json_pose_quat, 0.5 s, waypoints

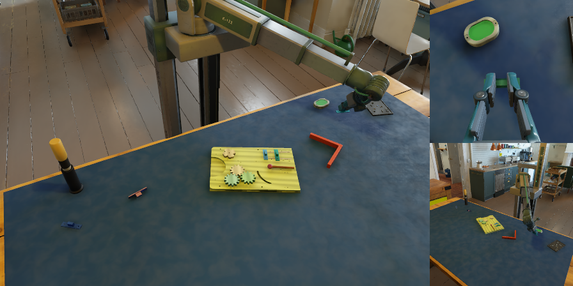R 574 436 66, -57 18 -80, 30 95 0, 17. Base. Camera 1321 -543 872, -66 32 -67, 44 90 0
{"arm": {"position": [0.574, 0.436, 0.066], "rotation": [0.313, -0.146, -0.937, -0.048], "gripper": 0.017}, "base": [0.000, 0.000, 0.000]}

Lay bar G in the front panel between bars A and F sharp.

{"arm": {"position": [0.595, 0.287, 0.077], "rotation": [0.280, -0.432, -0.845, -0.144], "gripper": 0.013}}
